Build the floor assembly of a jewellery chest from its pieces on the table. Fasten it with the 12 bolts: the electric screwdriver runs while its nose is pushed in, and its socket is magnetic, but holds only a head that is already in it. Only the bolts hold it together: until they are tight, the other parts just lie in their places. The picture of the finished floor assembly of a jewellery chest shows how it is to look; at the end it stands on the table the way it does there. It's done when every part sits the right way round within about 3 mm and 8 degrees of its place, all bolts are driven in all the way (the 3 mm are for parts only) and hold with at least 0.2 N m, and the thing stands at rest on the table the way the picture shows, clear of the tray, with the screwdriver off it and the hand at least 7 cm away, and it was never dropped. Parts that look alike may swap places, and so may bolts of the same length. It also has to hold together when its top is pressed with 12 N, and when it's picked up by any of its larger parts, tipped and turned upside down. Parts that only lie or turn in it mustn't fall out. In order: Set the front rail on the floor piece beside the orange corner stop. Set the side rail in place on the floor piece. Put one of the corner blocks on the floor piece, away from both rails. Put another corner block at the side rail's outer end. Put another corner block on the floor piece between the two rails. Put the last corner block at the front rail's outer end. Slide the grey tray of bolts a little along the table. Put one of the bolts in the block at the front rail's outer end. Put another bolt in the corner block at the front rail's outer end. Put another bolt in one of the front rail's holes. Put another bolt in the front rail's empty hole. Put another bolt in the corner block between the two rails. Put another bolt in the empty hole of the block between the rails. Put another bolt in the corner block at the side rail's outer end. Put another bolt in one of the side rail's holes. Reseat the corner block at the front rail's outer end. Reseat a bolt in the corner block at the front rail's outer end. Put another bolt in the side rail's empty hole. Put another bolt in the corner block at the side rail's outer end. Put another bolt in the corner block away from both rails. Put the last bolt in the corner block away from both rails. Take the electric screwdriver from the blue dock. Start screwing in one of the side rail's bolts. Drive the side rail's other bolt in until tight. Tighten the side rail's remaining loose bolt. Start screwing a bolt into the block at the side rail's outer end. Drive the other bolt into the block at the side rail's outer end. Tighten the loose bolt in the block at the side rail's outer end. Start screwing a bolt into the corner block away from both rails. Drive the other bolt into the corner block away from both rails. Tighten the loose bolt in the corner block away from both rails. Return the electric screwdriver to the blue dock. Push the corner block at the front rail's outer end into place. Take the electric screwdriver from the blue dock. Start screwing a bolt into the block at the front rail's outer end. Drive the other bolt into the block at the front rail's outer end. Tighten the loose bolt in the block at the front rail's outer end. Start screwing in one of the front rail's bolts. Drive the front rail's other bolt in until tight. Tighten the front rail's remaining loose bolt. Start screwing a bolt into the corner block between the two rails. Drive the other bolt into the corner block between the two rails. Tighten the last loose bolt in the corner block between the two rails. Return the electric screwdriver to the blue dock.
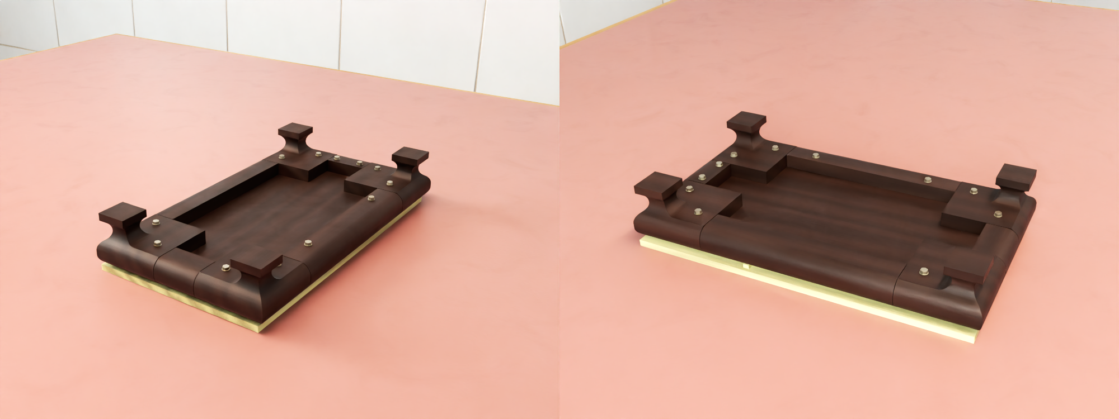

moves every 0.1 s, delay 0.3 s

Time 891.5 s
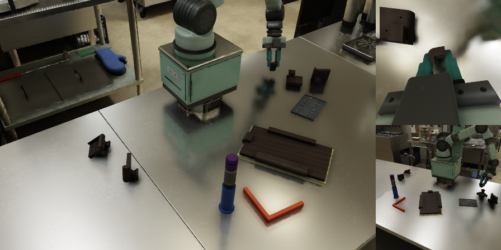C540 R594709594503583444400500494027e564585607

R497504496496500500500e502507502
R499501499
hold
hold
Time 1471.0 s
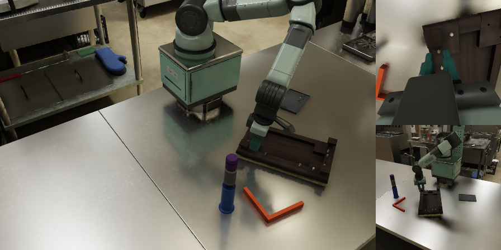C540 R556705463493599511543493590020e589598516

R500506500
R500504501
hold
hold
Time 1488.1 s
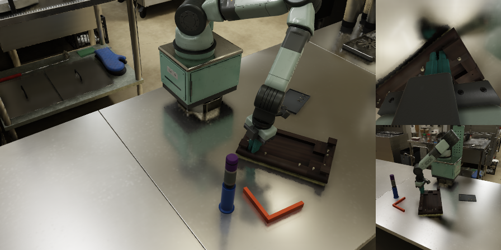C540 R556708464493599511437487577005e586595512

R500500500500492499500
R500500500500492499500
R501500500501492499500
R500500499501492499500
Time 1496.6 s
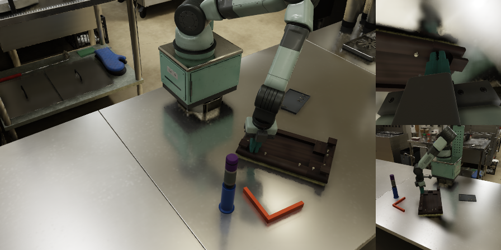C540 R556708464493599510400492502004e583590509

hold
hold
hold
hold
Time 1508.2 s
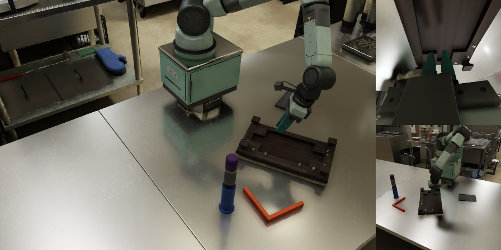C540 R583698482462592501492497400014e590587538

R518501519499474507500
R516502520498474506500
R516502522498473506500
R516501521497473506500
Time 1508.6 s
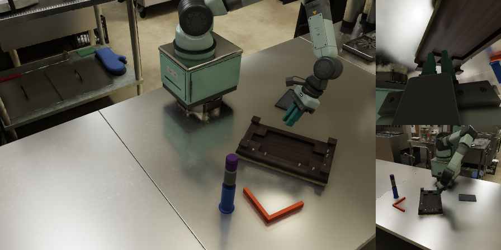C540 R590698490456589485527497404014e591590553

R516501522496473505500
R515502523496474504500e491507543
R514502523496473504500
R513502523495473504504
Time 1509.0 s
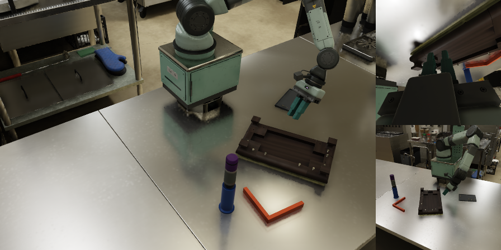C540 R597699500460583461568498426014e589591570

R513502524494474504500
R512502525494473503500
R511502524494474502497
R509502521495478501500
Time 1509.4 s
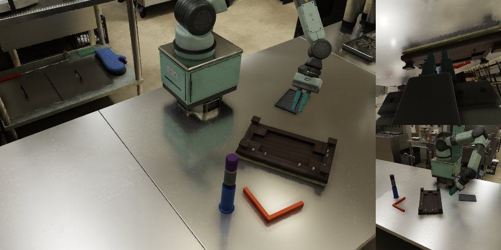C540 R603700510473578444589499455019e583595588

R504501510497489500500e493498509
R501501503499497500500e503489490
Re507486482
Re507486481
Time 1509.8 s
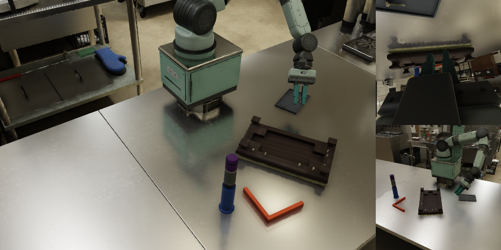C540 R607701519493572431599499489015e576597600

Re507486479
Re507486478
Re507487477
Re507487475
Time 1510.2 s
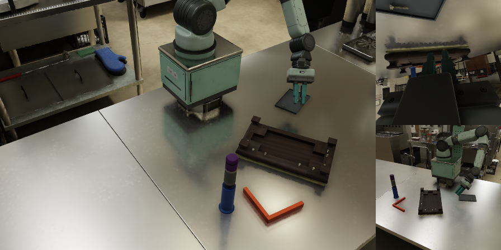C540 R607701519493572431599499489015e579591592

Re507487473
Re507488471
Re506490469
R501500503499496500500e504492476
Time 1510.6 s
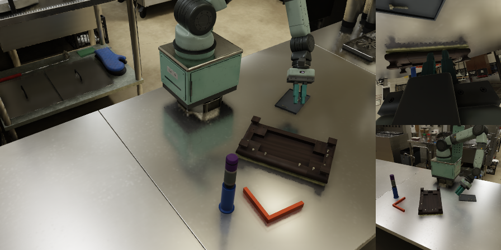C540 R607701519493572431599499489015e582585581

R505502513497486500500
R508504522495477501500
R508504527494473500500
R508504527493473499500
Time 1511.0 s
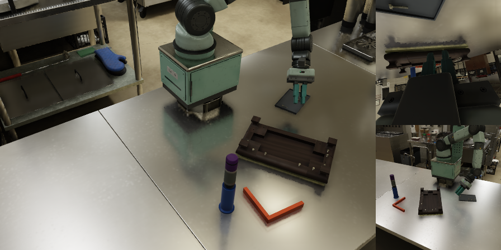C540 R607701520497572430600498493015e583583575

R507505528493473498500
R507506528494473498500
R506507526494474498500e477524539
R505509526495474497500
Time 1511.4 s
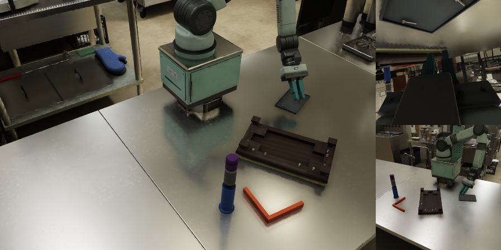C540 R611703532526565428594499533015e574591599

R504510524496477496500
R503510521497482497500
R502509513498488498500
R501506507499493499500
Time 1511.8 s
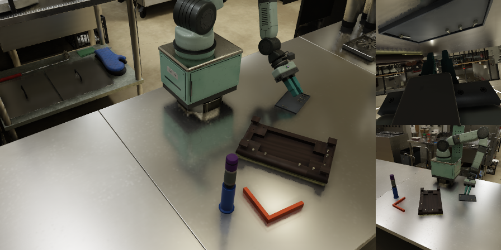C540 R613706543554557439575500566015e568600611

R501503502
hold
R500500500
hold
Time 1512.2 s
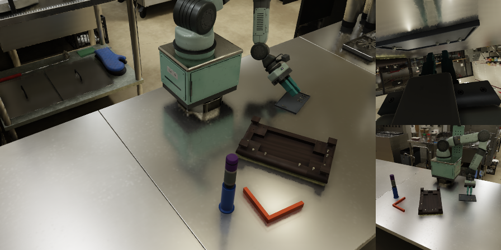C540 R613710548565554447564500577015e567604613

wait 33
R500500500500500500503
R501502499
R503504497500499500496e502506500
R505506495
R506508493
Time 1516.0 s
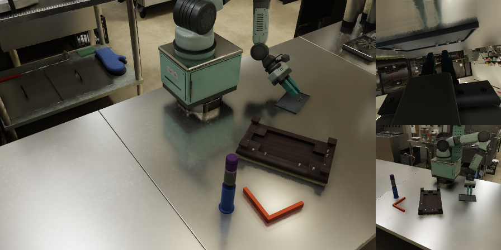C540 R613710548565554447564500577019e568604613

R506507494
R505506496
R503505497
R502503498
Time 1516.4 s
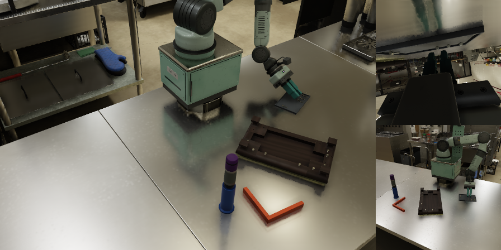C540 R616713546565554447563500578011e570607611

R501501500
hold
R500500500500500500488
hold
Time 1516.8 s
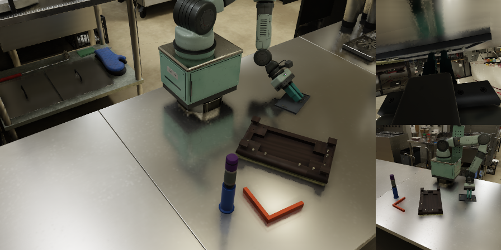C540 R617715545565554447563500578011e571609610

hold
hold
hold
hold
hold
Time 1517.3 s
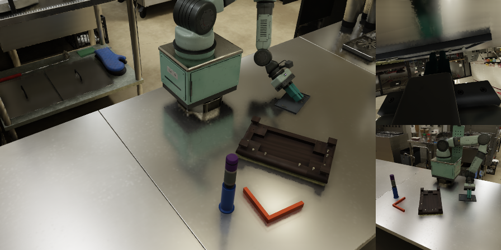C540 R617715545565554447563500578006e571609610

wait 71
R500497500501501500500
R500493498501502500500
R499488493502506500500
R499484488504511501500
R499483481507517501500e503473487
R498485475509522501500
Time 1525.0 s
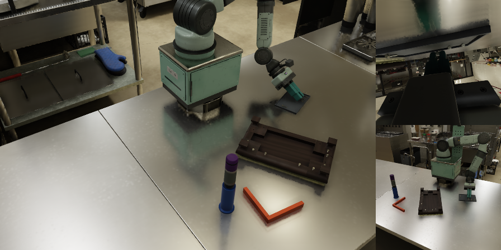C540 R617712544563555445566499575006e571605609

R498489472511524500500
R498492471513525500500e509481477
R498494470514525499500
R498495472514524498500
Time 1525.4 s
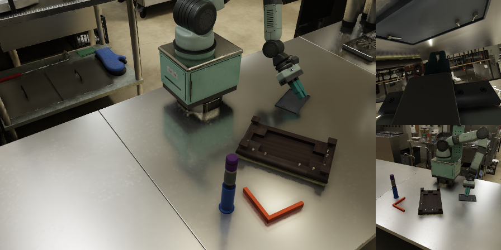C540 R616705534544564437585491551006e574594601

R498496472514523497500
R498497472515523496500
R498496471516523495500
R498496472516522494500
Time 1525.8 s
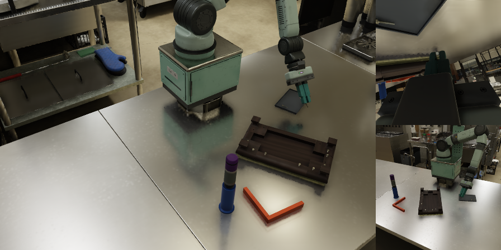C540 R616703521523576440597482514006e579588591

R498497471516523493500
R498497471516523493500
R498497472516521493500
R498497470516522492500
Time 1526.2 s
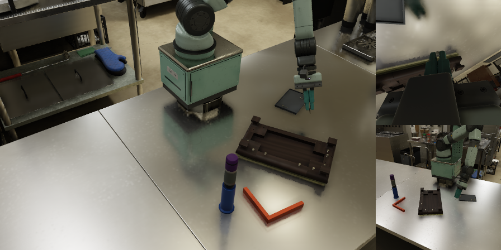C540 R615702508511588454593475474006e584576558

R498499471516522491500
R498499470515522490500
R498499470514523490500
R498499471514523490500
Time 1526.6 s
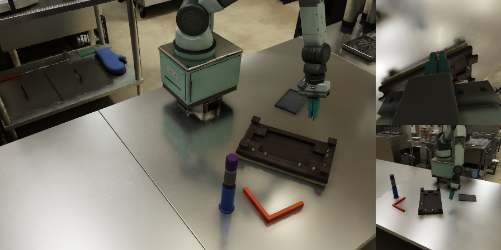C540 R615701494510596475573476436006e578570525

R497500470513523489500
R498500470511523489500
R497501470510524490500
R498501470510525489500
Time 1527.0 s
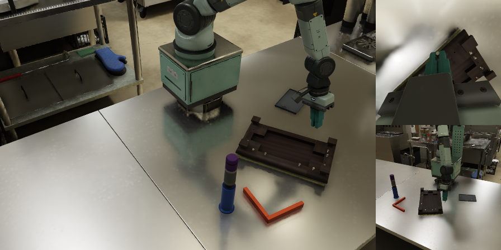C540 R614700481520598490542482411006e565571500

R498502471508525489500
R498502470507525490500
R497503470505526490500
R497504471504526491500
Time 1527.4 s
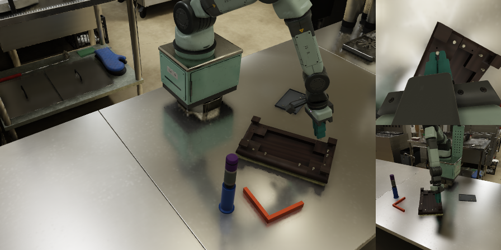C540 R613700468532594493503492400006e555575487

R498505473502523492500
R498506477501519494500
R498506485500514496500
R499504492500508498500
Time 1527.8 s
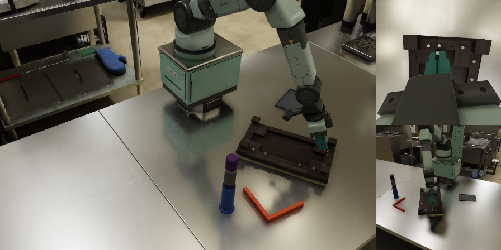C540 R613702457540591487471499404006e552578482

R500502496500504499500
hold
hold
hold
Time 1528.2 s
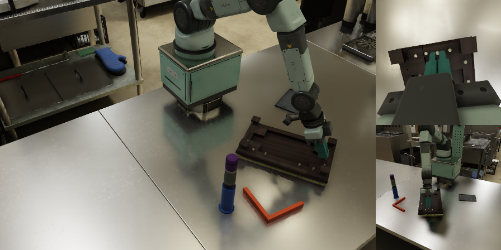C540 R612704452541589481456501410006e554580482

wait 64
R500501500
R500502500
R501503500
R501504500500501499500
R500504500
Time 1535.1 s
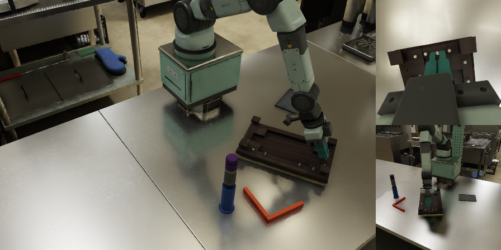C540 R612704452541589481457501410006e555580482

R500503500500502500500
R500502500
R500502500500502500500
R500502500500503500500
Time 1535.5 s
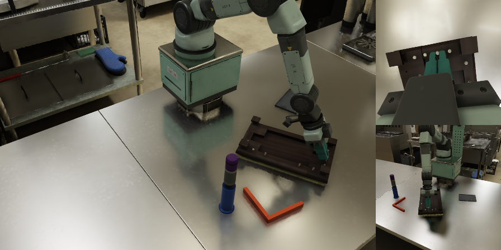C540 R612706452542589481456501410006e556581483

R500502500500503500500
R500501500500502500500
R500501500
R500501500500501500500
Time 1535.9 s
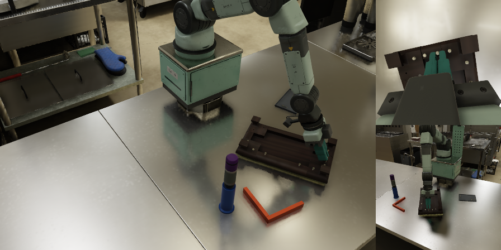C540 R613707452541589479452501412006e558582484

hold
hold
hold
hold
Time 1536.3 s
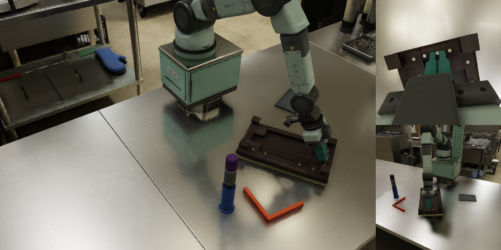C540 R613707452540589478450501413006e558582484

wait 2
R500501500
R500502500
R500502500
R500501500
R500501500
hold
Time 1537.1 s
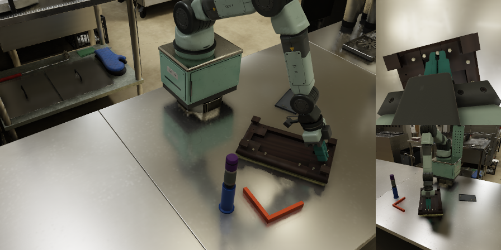C540 R612708452540589478451501413006e559582484

R500500500500500500514
R500500500500500500505
hold
hold
hold
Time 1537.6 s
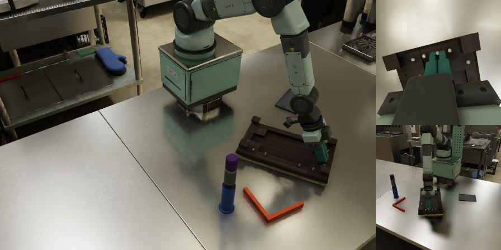C540 R612708452540589478451501413006e559582484

hold
hold
hold
hold
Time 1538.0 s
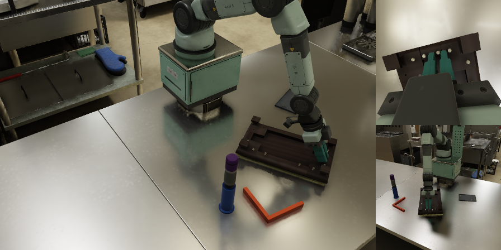C540 R612708452540589478451501413011e559582484

hold
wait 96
R499497501
R499494502500499500500
R499490505501495502500
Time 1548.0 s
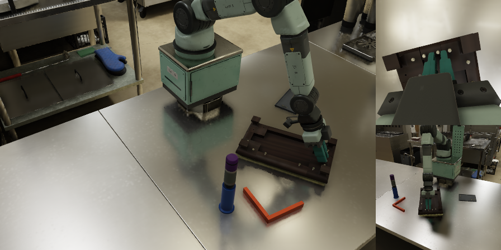C540 R612708452540589478451501413011e559582484

R498487510502491504500
R499488517503486506500
R501489523503481509500
R502492526503478511500
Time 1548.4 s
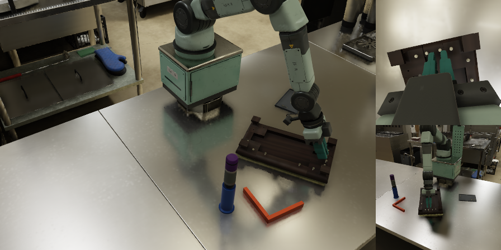C540 R612703456538591484459501409011e556579484

R502495527503476512504
R502498528502476512500
R501498529500476512500
R501499528499476511500
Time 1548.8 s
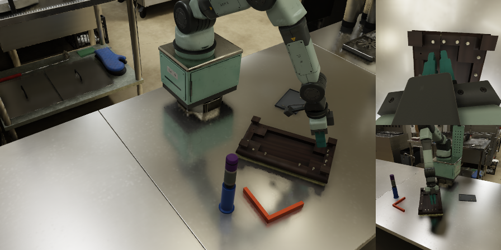C540 R612700466528596497487500401011e552577483

R503499528499475512500
R502500528498475512500
R502500528496476511500
R502500527494476511503
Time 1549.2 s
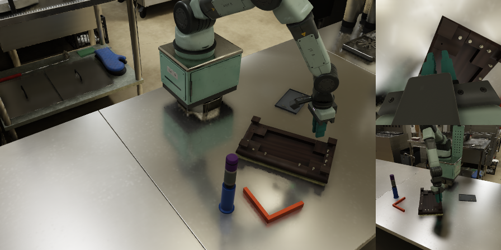C540 R613700478510599503525500403015e557578486

R502500528494475511500
R502500528493476510500
R502500528492476509497
R502500530491475508500e520499530
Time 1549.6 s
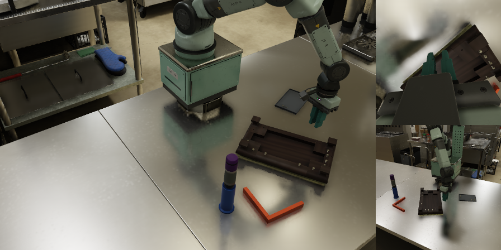C540 R613700492492599494562500422018e567577496

R502501528491476507500
R503501528490476506500
R502501528489476505500
R501501528489476505500
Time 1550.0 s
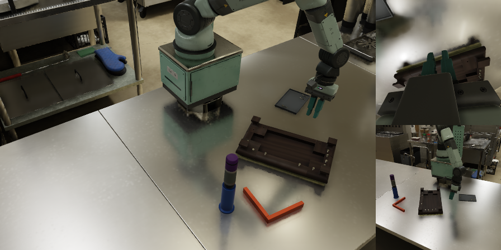C540 R614700505486596476587500450015e575577509

R502502528489476504500
R502502527489476502500
R501502528488475501504
R502503529488475500500
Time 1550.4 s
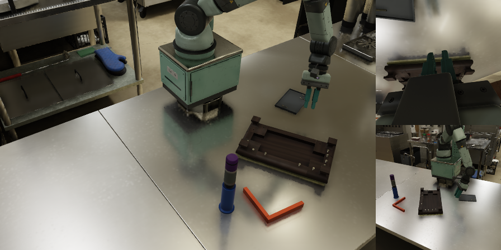C540 R615701517493589456599500485015e582576527

R502504529488475499500
R502504527488476497497
R501504528488476496500
R501504528489476496500
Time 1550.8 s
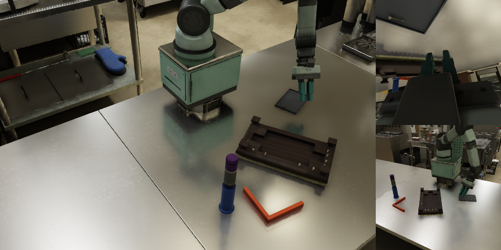C540 R615702528511581443598500518019e586578546

R502505527489476495500
R502507528490476494500
R502508527491476493500
R502509525492478493500
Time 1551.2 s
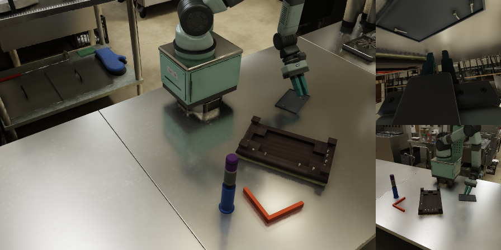C540 R616704542542567439583500556016e587583563

R501510521494482494500
R501508514496488496500
R500506508498493497500
R500504504
